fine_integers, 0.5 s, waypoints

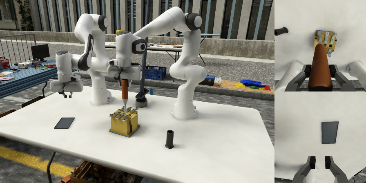R 480 -331 216, 0 0 -100, 34 -94 0, 20. L 449 61 334, 0 0 -100, 0 -100 0, 37. Camera 1435 523 689, -87 -34 -35, -36 93 0
48050,-33060,21571,30904,5466,37,1967,44901,6124,33395,31395,36,0,3713

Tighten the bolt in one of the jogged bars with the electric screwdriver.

48057,-33058,21571,30906,5464,36,1967,44898,6143,32628,31425,7,28,0
